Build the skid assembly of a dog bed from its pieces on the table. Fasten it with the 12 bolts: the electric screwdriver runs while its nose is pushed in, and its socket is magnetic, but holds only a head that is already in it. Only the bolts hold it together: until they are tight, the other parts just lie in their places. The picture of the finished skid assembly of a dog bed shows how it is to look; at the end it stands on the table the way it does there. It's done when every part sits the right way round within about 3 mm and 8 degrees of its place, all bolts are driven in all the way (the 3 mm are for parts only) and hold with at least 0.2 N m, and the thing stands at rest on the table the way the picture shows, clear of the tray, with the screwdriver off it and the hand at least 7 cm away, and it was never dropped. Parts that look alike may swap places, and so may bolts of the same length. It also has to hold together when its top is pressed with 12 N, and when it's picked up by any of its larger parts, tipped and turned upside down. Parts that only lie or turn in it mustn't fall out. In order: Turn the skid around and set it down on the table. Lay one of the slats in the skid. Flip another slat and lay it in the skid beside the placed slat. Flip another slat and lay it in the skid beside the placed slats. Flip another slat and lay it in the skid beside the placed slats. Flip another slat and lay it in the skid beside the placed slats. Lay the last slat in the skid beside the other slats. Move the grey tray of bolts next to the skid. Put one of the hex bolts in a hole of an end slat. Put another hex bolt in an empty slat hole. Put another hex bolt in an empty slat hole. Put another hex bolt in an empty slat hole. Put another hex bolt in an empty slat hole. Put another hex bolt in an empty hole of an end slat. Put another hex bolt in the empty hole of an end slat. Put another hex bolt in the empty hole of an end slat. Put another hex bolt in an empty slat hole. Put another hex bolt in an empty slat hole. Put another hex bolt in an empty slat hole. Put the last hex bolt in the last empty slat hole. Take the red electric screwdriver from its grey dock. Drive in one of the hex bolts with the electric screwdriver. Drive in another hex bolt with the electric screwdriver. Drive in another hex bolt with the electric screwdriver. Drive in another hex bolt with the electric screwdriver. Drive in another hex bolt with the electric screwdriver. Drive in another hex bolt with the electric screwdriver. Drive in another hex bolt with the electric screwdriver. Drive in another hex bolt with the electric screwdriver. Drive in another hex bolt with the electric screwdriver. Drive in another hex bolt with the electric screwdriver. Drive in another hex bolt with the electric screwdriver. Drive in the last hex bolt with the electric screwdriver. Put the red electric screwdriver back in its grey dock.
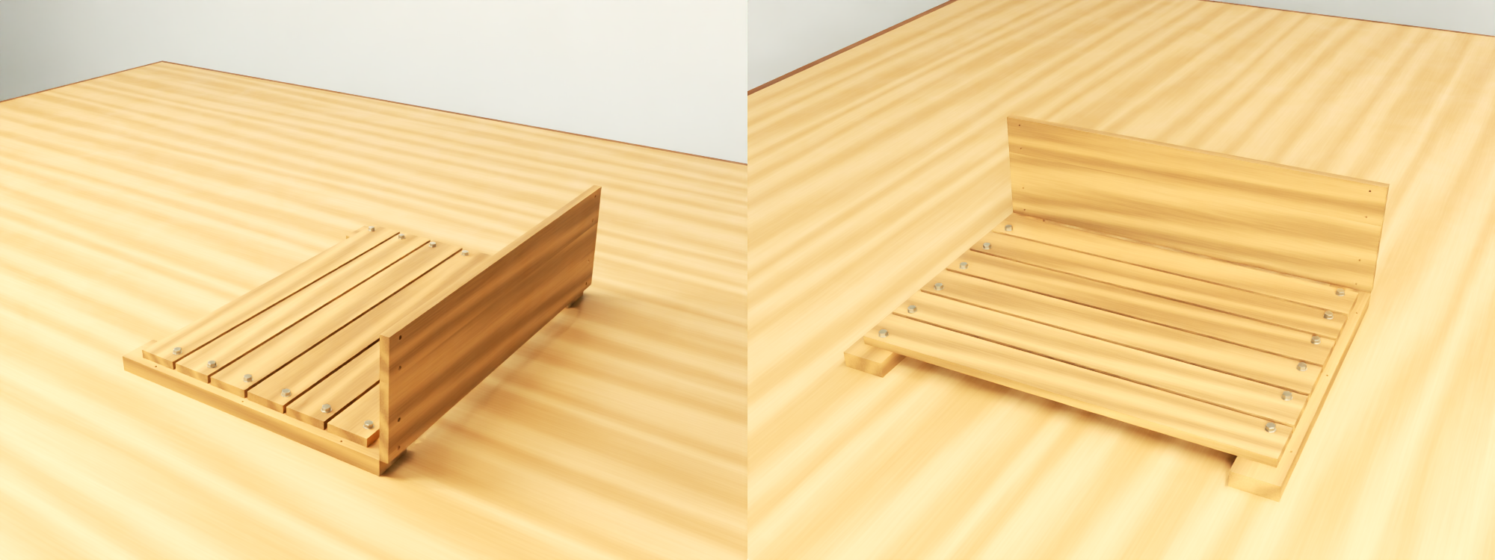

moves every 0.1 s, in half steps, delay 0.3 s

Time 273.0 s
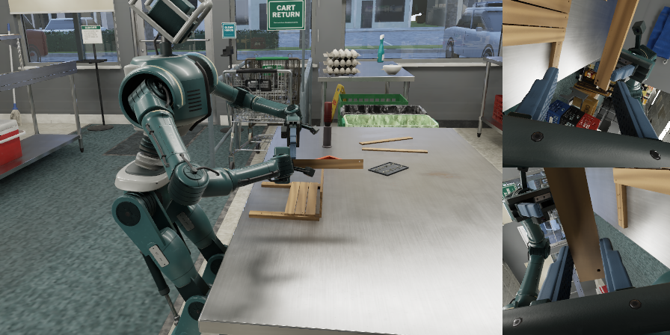C518 R520617614502534594500594466030e461594517 L530615649491546412495411454056e480581748

R498508493474474496500 L493502554532518493500
R497508495475474495500 L496502554532516493500
R498508496475474492500 L498502554532516491500
R500508494475474492500 L497502553530518489500
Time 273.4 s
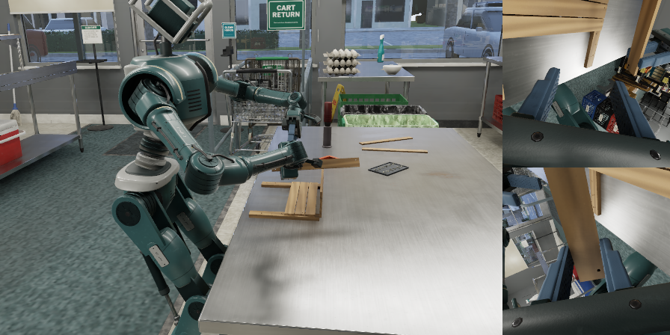C518 R519619613485552584509586449030e470588520 L529615660482567428484426435056e482576749

R498508496475474492500 L494502553530518489500
R498508496475474489500 L494502553532518488500
R498508496476474488500e533470520 L496502554530516486500
R498508496478474486500 L496502554529516485500e492478509
